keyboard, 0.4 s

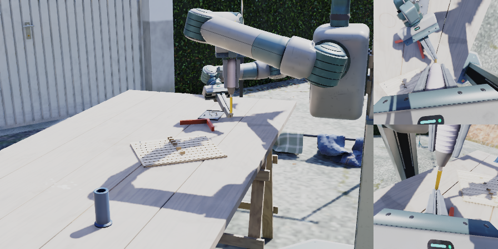R 172 546 1933, 29 50 -82, -94 0 -34, 2. L 177 418 1919, 0 100 0, 100 0 5, 35. Base. Camera 618, 0 29 96, 100 2 0

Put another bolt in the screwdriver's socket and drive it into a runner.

R> a1 f1 w1 z15 L> x35
